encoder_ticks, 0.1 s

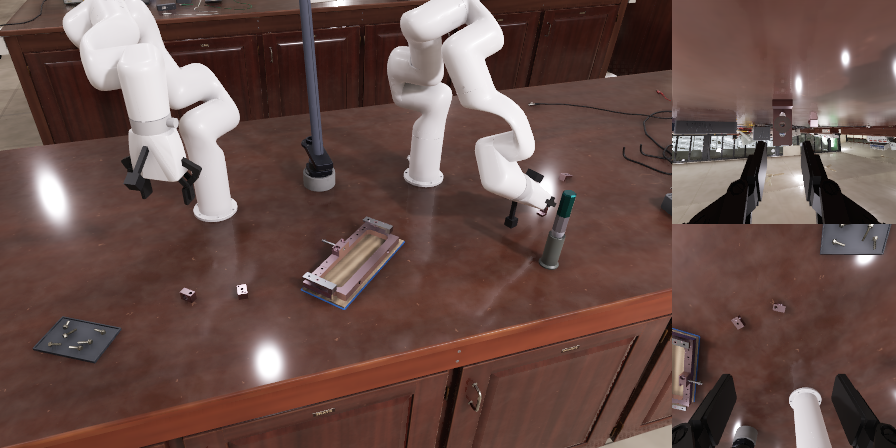R joints 43 -41 -46 133 -29 80 -139, 390 -424 271, 0 0 -100, -50 -87 0, 89. L joints 50 25 -58 145 -52 48 145, 358 549 65, -27 81 -53, -95 -32 0, 35. Camera 1365 -340 839, -78 23 -58, 28 96 0
2542,1581,1528,3563,1722,2954,470,89,2615,2333,1389,3701,1461,2593,3703,35

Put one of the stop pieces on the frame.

2542,1581,1527,3562,1722,2954,470,89,2608,2343,1394,3702,1460,2578,3707,34
